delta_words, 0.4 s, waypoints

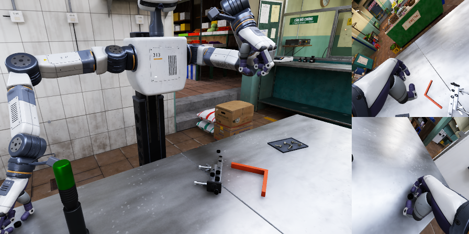R -453 479 441, 0 100 0, -26 0 -97, 14, tips 18 27 106, 18 67 107, 7 44 74, -10 40 66, -21 39 60. L 221 104 605, 0 100 0, -51 0 86, 14, tips 17 -26 107, 17 -68 108, 6 -43 74, -10 -40 66, -21 -39 60. Camera 474, -1 35 94, 100 2 0

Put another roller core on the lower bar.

R right 0 tipaway 0 close 4t500503499i500497499m500500498r500500498l500500498 L near 1 close 1t500500500i500500500m500500500l500500500
